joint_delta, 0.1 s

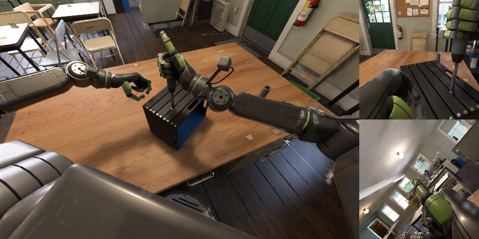R joints 79 14 -88 104 132 17 31, 389 230 402, -39 91 11, 91 37 17, 0, tips 65 96 80, 22 34 63, 6 32 58, -12 29 54, -28 41 70. L joints -38 87 28 112 139 -37 -22, 413 284 232, -4 -66 -75, -92 32 -24, 2, tips 18 -34 106, 18 -59 108, 7 -43 74, -10 -40 66, -21 -39 59. Torso joints 408. Base. Camera 91 28 607, 56 20 -81, 35 -94 0

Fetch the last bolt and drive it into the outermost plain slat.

R503499498498502500499500t499500500i500502499m500504498r500503496l500500498 L500500500500500500500501t500500500i500499500m500500500r500500500l500500500 B500500500
